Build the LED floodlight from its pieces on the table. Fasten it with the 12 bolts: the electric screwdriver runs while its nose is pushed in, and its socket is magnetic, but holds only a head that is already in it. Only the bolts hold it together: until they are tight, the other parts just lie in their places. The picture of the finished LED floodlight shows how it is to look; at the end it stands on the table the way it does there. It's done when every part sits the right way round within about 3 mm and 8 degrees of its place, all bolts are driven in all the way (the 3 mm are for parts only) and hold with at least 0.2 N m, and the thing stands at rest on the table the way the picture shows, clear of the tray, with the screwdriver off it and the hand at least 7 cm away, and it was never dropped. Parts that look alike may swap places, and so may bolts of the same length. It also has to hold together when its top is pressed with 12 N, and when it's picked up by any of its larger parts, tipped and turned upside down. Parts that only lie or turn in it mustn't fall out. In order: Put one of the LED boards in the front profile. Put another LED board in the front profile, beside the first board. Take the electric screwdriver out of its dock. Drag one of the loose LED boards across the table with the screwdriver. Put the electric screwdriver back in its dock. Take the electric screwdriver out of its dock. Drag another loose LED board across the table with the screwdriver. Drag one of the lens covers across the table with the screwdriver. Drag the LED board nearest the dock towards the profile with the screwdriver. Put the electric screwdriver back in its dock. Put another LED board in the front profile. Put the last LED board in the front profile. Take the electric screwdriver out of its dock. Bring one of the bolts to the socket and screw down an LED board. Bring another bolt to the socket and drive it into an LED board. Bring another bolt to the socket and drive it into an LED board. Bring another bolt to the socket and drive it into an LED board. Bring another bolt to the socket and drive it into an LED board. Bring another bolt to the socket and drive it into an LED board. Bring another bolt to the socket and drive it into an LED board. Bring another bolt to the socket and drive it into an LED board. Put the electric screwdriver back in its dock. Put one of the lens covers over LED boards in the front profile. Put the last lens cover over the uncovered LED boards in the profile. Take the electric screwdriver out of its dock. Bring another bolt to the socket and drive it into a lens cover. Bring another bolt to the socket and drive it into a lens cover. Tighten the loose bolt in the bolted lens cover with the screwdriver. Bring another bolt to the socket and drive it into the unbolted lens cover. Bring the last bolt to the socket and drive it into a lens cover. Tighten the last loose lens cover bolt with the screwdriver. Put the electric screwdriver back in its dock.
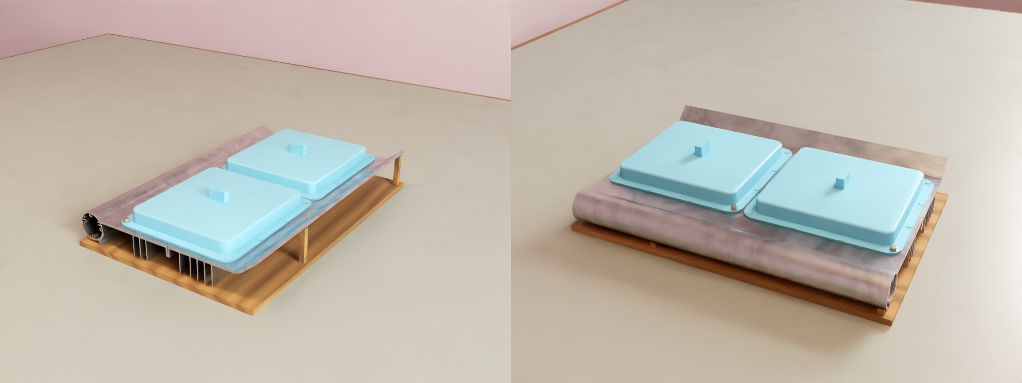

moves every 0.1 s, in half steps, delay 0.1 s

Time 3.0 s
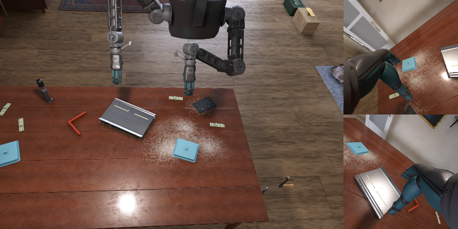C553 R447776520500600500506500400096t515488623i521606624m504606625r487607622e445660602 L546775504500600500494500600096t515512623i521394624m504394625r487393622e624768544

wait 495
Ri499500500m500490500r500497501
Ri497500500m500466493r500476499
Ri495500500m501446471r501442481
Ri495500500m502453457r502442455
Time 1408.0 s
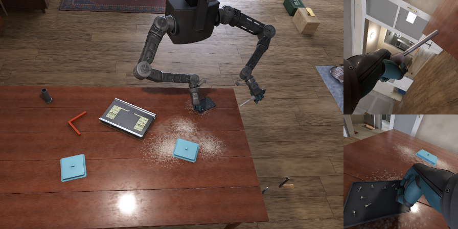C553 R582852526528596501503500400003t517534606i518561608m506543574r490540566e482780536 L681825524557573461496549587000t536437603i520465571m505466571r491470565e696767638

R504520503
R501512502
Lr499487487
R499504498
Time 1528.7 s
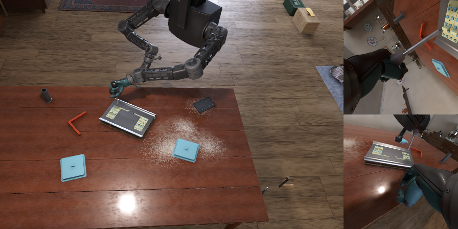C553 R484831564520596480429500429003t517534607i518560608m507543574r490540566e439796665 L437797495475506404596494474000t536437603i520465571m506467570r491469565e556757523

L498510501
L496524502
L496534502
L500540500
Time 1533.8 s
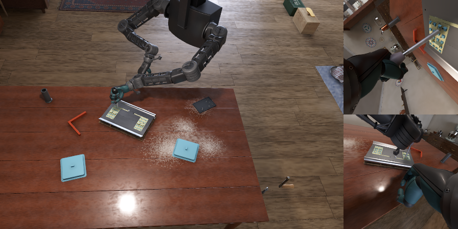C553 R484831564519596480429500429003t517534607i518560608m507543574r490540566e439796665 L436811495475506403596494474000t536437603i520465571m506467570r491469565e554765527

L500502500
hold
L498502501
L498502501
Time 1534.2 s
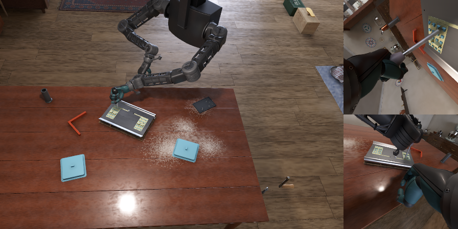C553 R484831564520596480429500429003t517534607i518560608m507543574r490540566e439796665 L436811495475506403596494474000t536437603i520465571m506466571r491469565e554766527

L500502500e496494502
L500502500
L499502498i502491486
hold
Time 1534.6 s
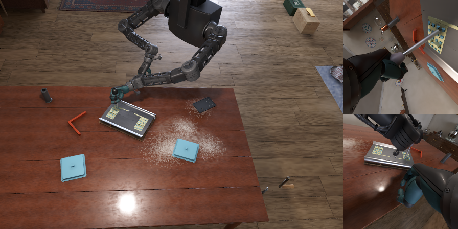C553 R484831564520596480429500429003t517534607i518560608m507543574r490540566e439796666 L436812495475506404596494474000t536437603i520465571m506466571r491469565e553765527

L499502498
Lr498488487
L500502500
L500498500
Lr499488487
Lm500487489
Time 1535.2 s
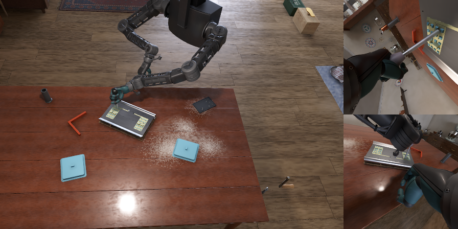C553 R484831564520596480429500429003t517534607i518560608m507543574r490540566e439796666 L436812495474507404596493474000t536437603i520465571m506466571r491469565e553765527

hold
hold
hold
Li501491486
Lm499487489
hold
hold
hold
hold
hold
hold
hold
Lm500487489r500488487
hold
hold
hold
Li502491486
Lm500486490
Lr499488487
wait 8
Li501491486
Lr498488487
hold
hold
Lm500487489
hold
Lr499488487
hold
hold
hold
hold
L500500500
L500502500
L503502501
L505502502i502491486
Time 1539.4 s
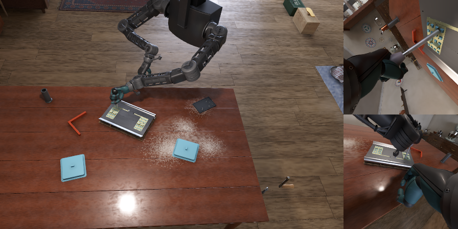C553 R484831564520596480429500429003t517534607i518560608m507543574r490540566e439796666 L436812495475507404596494474000t536437603i519465571m505467570r491469565e553766527

L502502504r500488487
L497502504
L496502505
L493502504
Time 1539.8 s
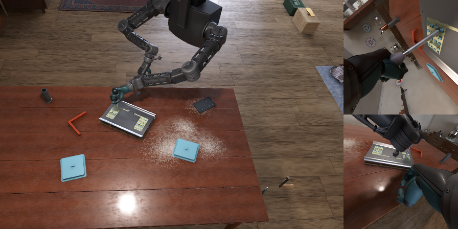C553 R484831564520596480429500429003t517534607i518560608m507543574r490540566e439796666 L437812495475506403596494474000t536437603i520465571m506467570r491469565e553766527

L494502501
L496502497
L500502496
L502500495m500486490
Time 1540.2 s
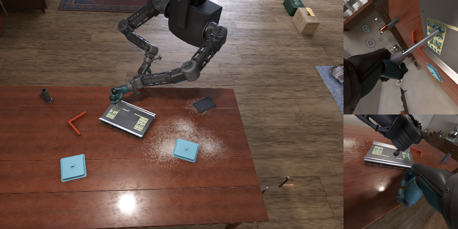C553 R484831564520596480429500429003t517534607i518560608m507543574r490540566e439796666 L436812495474507404596493474000t536437603i520465570m506467570r491469565e553766527

L505500497r499488488
hold
L503502501
L499502503498500501500
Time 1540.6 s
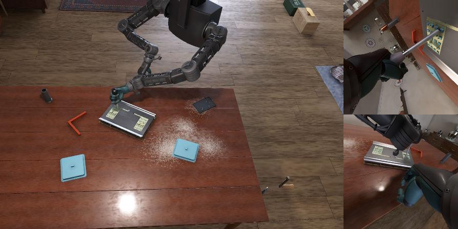C553 R484831564520596480429500429003t517534607i518560608m507543574r490540566e439796666 L436812494474507404596494474000t536437603i520465570m506466570r491469565e553766527

L499504503
L501506502
L501506502
L503506501
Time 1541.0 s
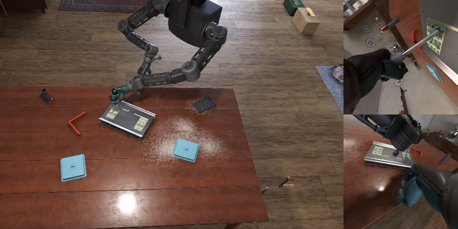C553 R484831564519596480429500429003t517534607i518560608m507543574r490540566e439796666 L436813495474507404596494474000t536437603i520465570m506466570r491469565e553766527

L503508501
Li501491486
Lr498488487
hold
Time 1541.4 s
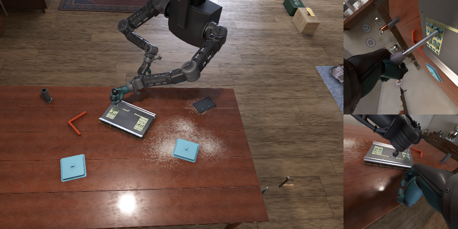C553 R484831564519596480429500429003t517534607i518560608m507543574r490540566e439796666 L436813495474507404596494474000t536437603i520465571m506466571r491469565e554766527

L501508502
hold
Lr499488487
hold
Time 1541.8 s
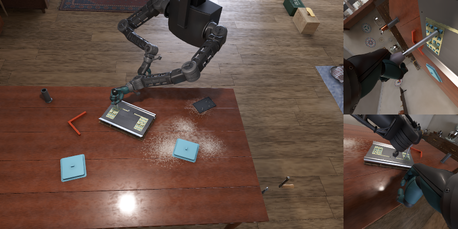C553 R484831564519596480429500429003t517534607i518560608m507543574r490540566e439796666 L436813495474508404596494474000t536437603i519465570m505466570r491469565e553766527

hold
hold
hold
Lm500487489
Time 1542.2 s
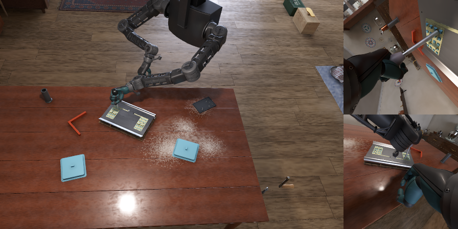C553 R484831564519596480429500429003t517534607i518560608m507543574r490540566e439796666 L436813495474508404596494474000t536437603i519465570m506466570r491469565e553766527

Lr500488487
L503508501
hold
Li502491487
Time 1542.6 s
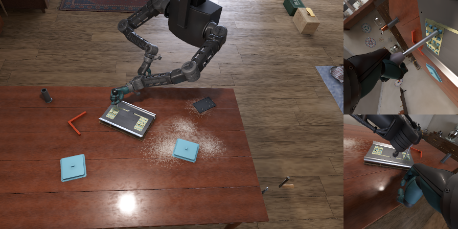C553 R484831564519596480429500429003t517534607i518560608m507543574r490540566e439796666 L437813495474508404596494474000t536437603i519465570m506467570r491469565e553767527

hold
hold
L501508502
hold
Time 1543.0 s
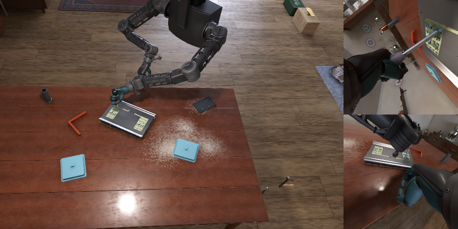C553 R484831564519596480429500429003t517534607i518560608m507543574r490540566e439796666 L437814494474508404596494474000t536437603i520465571m506467570r491469565e553767527

hold
hold
hold
Lr499488487
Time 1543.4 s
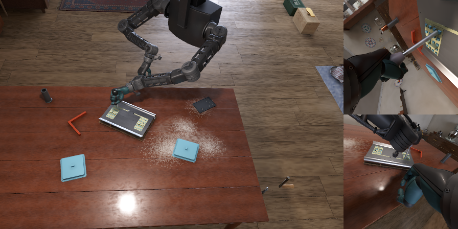C553 R484831564519596480429500429003t517534607i518560608m507543574r490540566e439796666 L436814494474508404596494474000t536437603i520465571m506467570r491469565e553767527

hold
L501508502
hold
hold
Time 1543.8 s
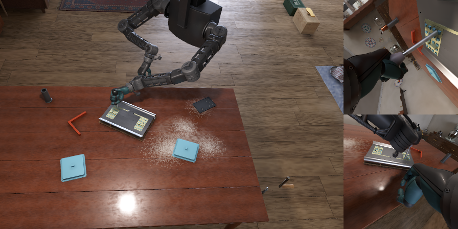C553 R484831564519596480429500429003t517534607i518560608m507543574r490540566e439796666 L436814494474508404596494474000t536437603i520465571m506467570r491469565e553767527

hold
hold
Lm500486490
Li501491487
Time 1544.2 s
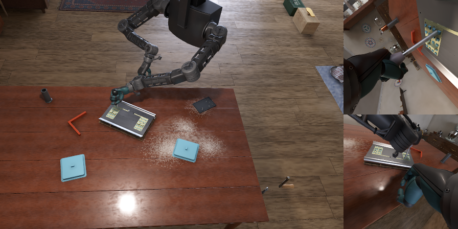C553 R484831564519596480429500429003t517534607i518560608m507543574r490540566e439796666 L437814494475508404596494474000t536437603i520465570m506467570r491470564e553767528

Li501491487
hold
hold
hold
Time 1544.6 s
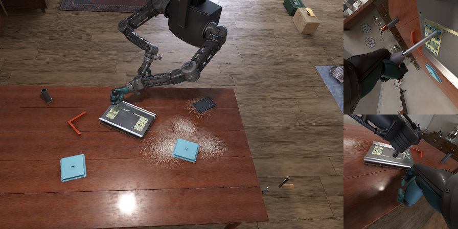C553 R484831564519596480429500429003t517534607i518560608m507543574r490540566e439796666 L436814494474508404596494474000t536437603i520465570m506467570r491469565e553767528

Lr498488488
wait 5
Lr499488487
hold
hold
Lr500488487
hold
hold
hold
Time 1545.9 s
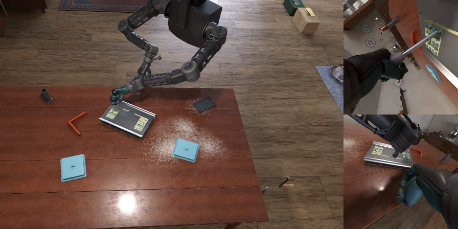C553 R484831564519596480429500429003t517534607i518560608m507543574r490540566e439796666 L436814494474508404596494474000t536437603i519465571m506466571r491469565e553767528

hold
hold
hold
hold
Lm499487489
Lr499488487
hold
hold
Lm500487489
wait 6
Lm501487489
L501502502496500500500i502491487
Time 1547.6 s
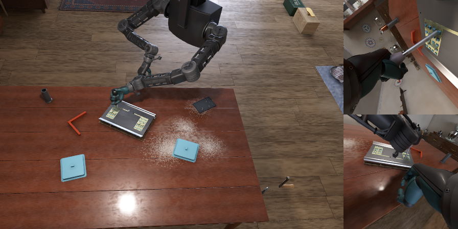C553 R484831564519596480429500429003t517534607i518560608m507543574r490540566e439796666 L436814494474508404596494474000t536437603i519465571m505467570r491469565e553767528

L499490503
L503476501498500501500
L506464494503496505500
L513446486510494510500e517472482
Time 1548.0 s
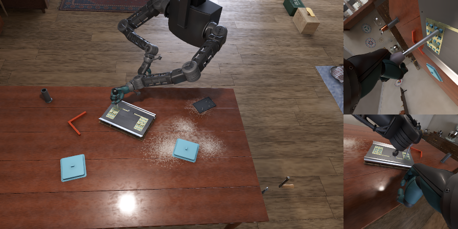C553 R485831565520596480429500429003t517534607i518560608m507543574r490540566e439796666 L437810495475507403597495475000t536437603i520465571m506467570r491469565e554765526

L529444478518490513500m499486490
L552454470523486517500i501491486
L576486468527484520500
L591510467529482523500e578508467
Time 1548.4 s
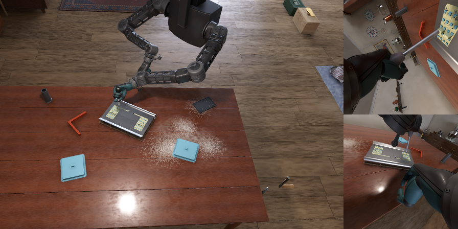C553 R484831564520596480429500429003t517534607i518560608m507543574r490540566e439795666 L446802490481518403598508482000t536437603i520465571m505466571r491469565e561761522

L597522468529482523500m500487489
L597522468530482522500r498488487
L596522471530482522500e585514481
L595524474531482524500
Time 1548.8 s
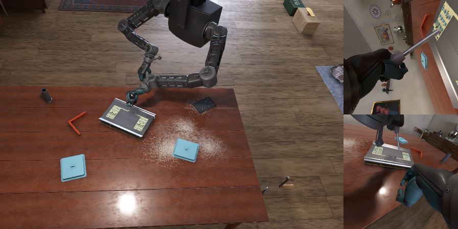C553 R484830564520596480429500429003t517534607i518560608m507543574r490540566e439795666 L467807483489536407596527499000t536437603i520465571m506467570r491469565e579764515

L596530480531482524500
L595532483530482522500e581508499
L594534485530482522500r499488487
L593534486531482524500
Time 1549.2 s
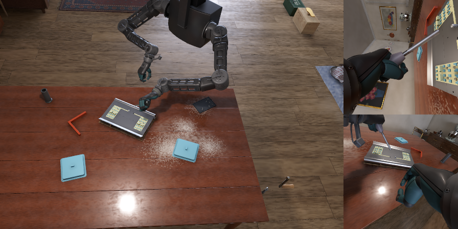C553 R484830564520596480429500429003t517534607i518560608m507543574r490540566e439795666 L490815479493557418588543521000t536437603i520465571m506467570r491469565e602767514

L592538489531482524500
L583532494528482521500
L566526496522486515500e552494508
L542518498515492510500
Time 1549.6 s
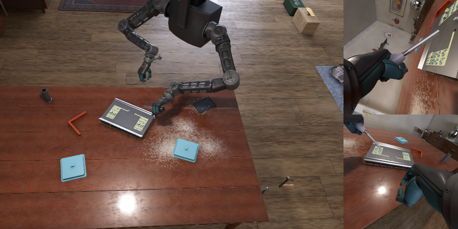C553 R484831564520596480429500429003t517534607i518560608m507543574r490540566e439796666 L508823478492571430577549541000t536437603i520465571m506467570r491469565e617768516

L519506497
hold
L498498501
hold
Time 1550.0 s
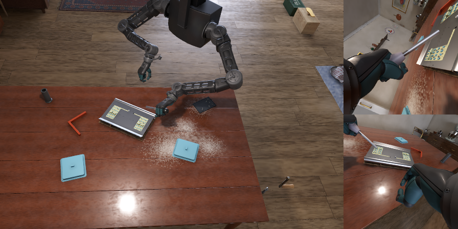C553 R484831564519596480429500429003t517534607i518560608m507543574r490540566e439796666 L510824478491572431575550543000t536437603i520465571m506467570r491469565e619768517

hold
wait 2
B500500503
Lr500487488 B500500510
B500500519
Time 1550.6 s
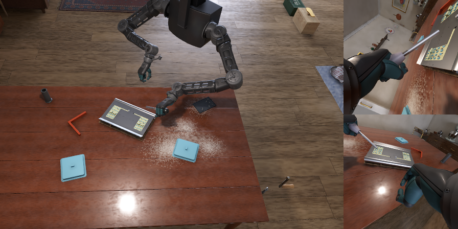C553 R485831564520596481430500429003t517534607i518560608m507543574r490540566e439796665 L511824478492572431575550543000t536437603i520465571m506467570r491469565e619768517

Lm500486490 B500500529
B500500538
Lr499488487 B500500546
B500500553
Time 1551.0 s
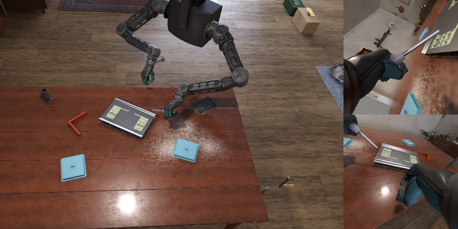C553 R492831557521596482437500423003t517534607i518560608m507543574r490540566e438796656 L527824474498572431571550550000t536437603i520465571m506466571r492469565e629768522

B500500560
B500500566
B500500571
Lr498488487 B500500575
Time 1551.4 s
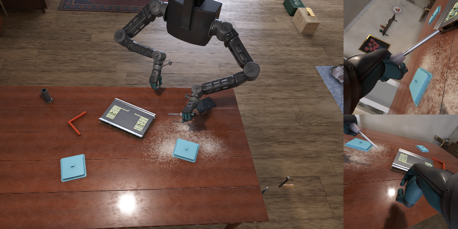C553 R511831545525596487455500411003t517534607i518560608m507543574r490540566e437796628 L563824471513572432558550564000t536437603i520465571m506466571r491469565e654768542

B500500579
B500500581
B500500582
B500500582
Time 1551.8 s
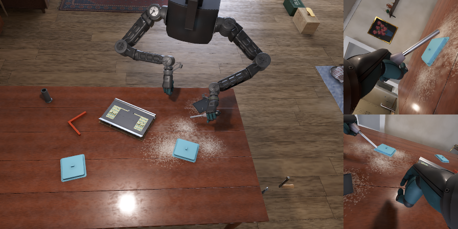C553 R535831537527596494477500403003t517534607i518560608m507543574r490540566e444796599 L603824477529572437541550576000t536437603i520465571m506466571r491469565e675768568

Lm499487489 B500500581
Lr499488487 B500500579
B500500575
B500500571
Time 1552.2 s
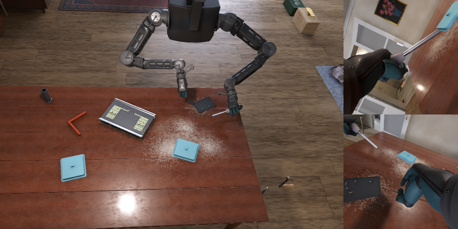C553 R560831535528596500501500400003t517534607i518560608m507543574r490540566e457796574 L640824493543572446522550584000t536437603i520465571m505467570r491469565e689768597

B500500566
Li502492486 B500500560
B500500553
B500500546
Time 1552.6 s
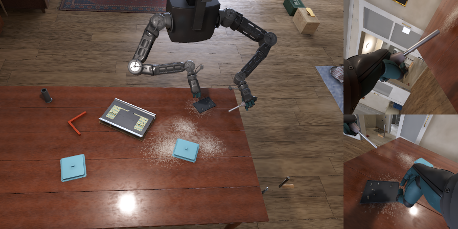C553 R580831537527596505519500402003t517534607i518560608m507543574r490540566e470796556 L666824510552572454507550586000t536437603i520465570m505467570r491469565e694768622

Lm500486490 B500500538
B500500529
B500500520
B500500511
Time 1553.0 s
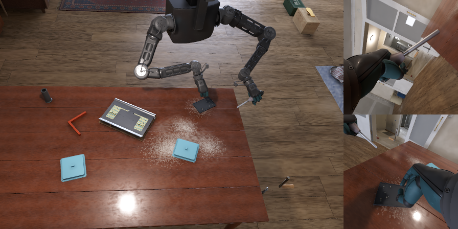C553 R589831540526596508528500404003t517534607i518560608m507543574r490540566e479796549 L677824521556572459498550587000t536437603i520465570m505466570r491469565e695768635

Lr500488487
hold
hold
Li501491485r499488487
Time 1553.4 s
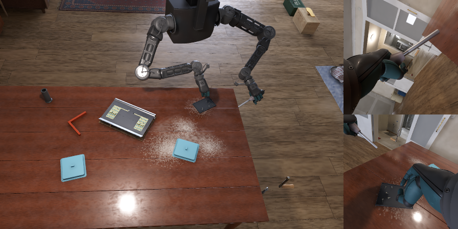C553 R589831540526596508529500404003t517534607i518560608m507543574r490540566e479796548 L678824522556572460498550587000t536437603i520465570m505466570r491469565e695768636

Lm500487489
hold
hold
hold
Lm500486490
Li501491486
L500500500500500500500
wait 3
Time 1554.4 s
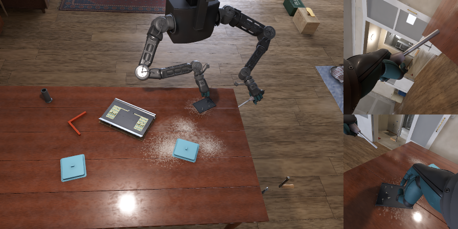C553 R589831540526596508529500404003t517534607i518560608m507543574r490540566e479796548 L678824522557572460498550587000t536437603i520465570m506467570r491469565e695768636

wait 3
Lr498488487
hold
hold
R500486500
R502472499
R504496500 Lr499488487
R506538499
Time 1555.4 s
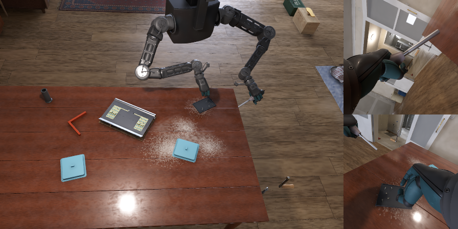C553 R590827540527596508529500404003t517534607i518560608m507543574r490540566e480795548 L678824522557572460498550587000t536437603i519465570m506467570r491469565e695768636

R504572500
R501588502e493520520
R496580502
R496560500
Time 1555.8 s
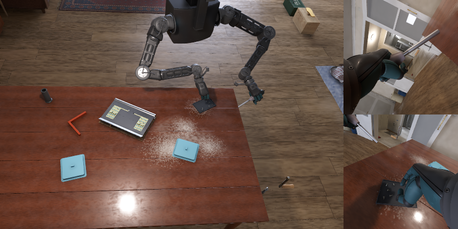C553 R590841540526596508529500404003t517534607i518560608m507543574r490540566e479799551 L678824522557572460498550587000t536437603i519465570m506467570r491469565e695768636

R497534499
hold
hold
Li502491486r500488487
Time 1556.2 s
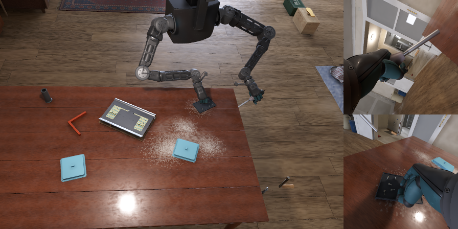C553 R590849540527596508529500404003t517534607i518560608m507543574r490540566e478801553 L678824522557572460498550587000t536437603i519465570m506467570r491469565e695768636

hold
hold
hold
hold
Lr499488487
hold
Li501491486
hold
hold
hold
hold
hold
Lr498488487
hold
hold
hold
hold
hold
Lr499488487
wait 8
Lr500488487
hold
hold
hold
hold
hold
hold
hold
Lr499488487
hold
R507504505
R520512512
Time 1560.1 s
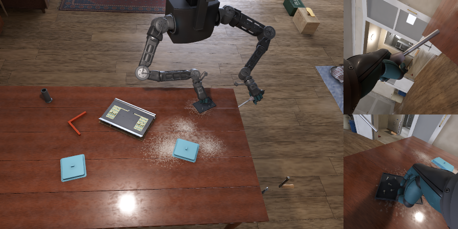C553 R590849540526596508529500404003t517534607i518560608m507543574r490540566e478801553 L678824522557572460498550587000t536437603i520465570m506467570r491469565e695768636

R525520513 Lm499486490
R521522509
R511520503
R504520500e507502501 Lr498488488
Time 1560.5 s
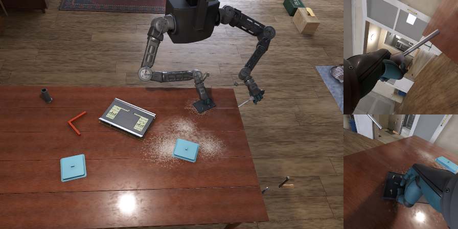C553 R594854543526596508529500404003t517534607i518560608m507543574r490540566e483804555 L678824522557572460498550587000t536437603i520465570m505467570r491469565e695768636

R502516499
Lm500486490
Lr499488487
Rt500499501
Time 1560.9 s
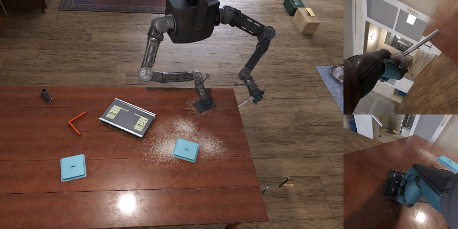C553 R595855542527596508529500404002t517534606i518559607m507543574r490540566e483804554 L678824522557572460498550587000t536437603i520465570m505466570r491469565e695768636

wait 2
Ri499501501
hold
Rt500504501i500496501
hold
Ri501495500 Lr500488487
R498506501t500502500i501495500
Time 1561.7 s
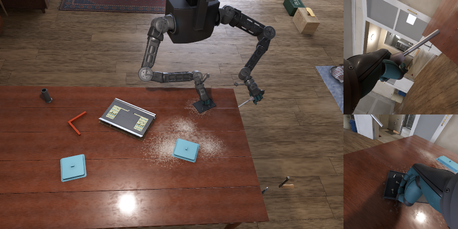C553 R595855542527596508529500404000t518538606i519555608m507543574r490540566e483804554 L678824522557572460498550587000t536437603i520465570m505466570r491469565e695768636

Ri501495500 Lm501486490
Rt500497500i500500499
Rt500501499i500497499m500500498r500500498
Rt500502499m500500497r500500497 L500498500r499488487
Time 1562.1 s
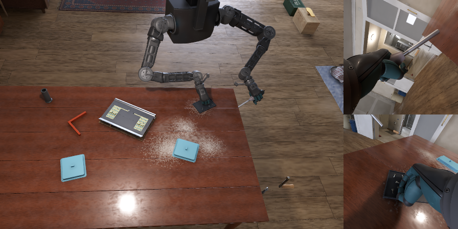C553 R595855542527596508529500404000t518538605i519552607m507543574r490540566e483804554 L678824522557572460498550587000t536437603i520465570m506466570r491469565e695768636

R498502501m500500497r500500497
R498498501i500498499m500500497r500500497
R498492501m500500497r500500497 Lm499486490
R499482498m500500497
